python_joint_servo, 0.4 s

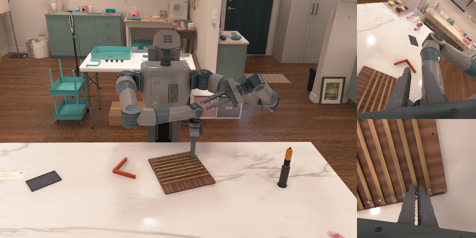R joints 86 0 -92 105 -96 91 -157, 451 125 800, 3 -2 -100, -99 13 -4, 6. L joints 78 53 -46 102 -49 73 9, 563 157 1149, -1 -91 -42, -70 -29 65, 24. Torso joints 583. Base. Camera 1933 -155 1775, -88 12 -45, 12 99 3
right.servo_j([1.503, -0.005, -1.605, 1.840, -1.678, 1.583, -2.740])
right.gripper.move(0.006)
left.servo_j([1.367, 0.920, -0.797, 1.779, -0.855, 1.281, 0.161])
left.gripper.move(0.024)
torso.move(0.583)
base.move(0.000, 0.000, 0.000)

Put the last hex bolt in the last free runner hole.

right.servo_j([1.499, -0.005, -1.609, 1.844, -1.682, 1.581, -2.736])
right.gripper.move(0.000)
left.servo_j([1.366, 0.920, -0.796, 1.779, -0.854, 1.280, 0.160])
